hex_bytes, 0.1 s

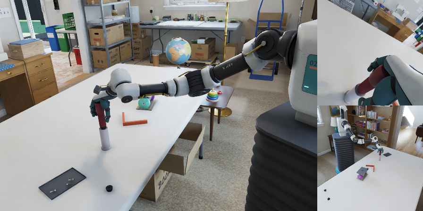R -272 514 995, -12 99 -3, -77 -7 63, 64, tips 15 7 124, 24 86 125, 6 86 125, -10 41 65, -21 39 60. Base. Camera 682, -2 43 90, 100 4 0

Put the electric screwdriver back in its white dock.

80F809780800800800564800800800800800800800800800800800800800800800800800800
